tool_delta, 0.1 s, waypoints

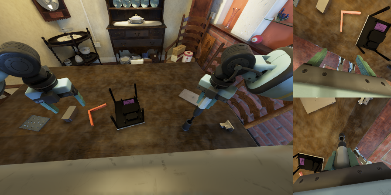R 257 353 263, 0 100 -1, 70 0 -71, 33. L -323 337 235, 0 100 0, 94 0 35, 92. Base. Camera 629, 0 77 64, 100 0 0

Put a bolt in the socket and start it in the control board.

R500498492500500500490 L500501500500500501500 B500500500
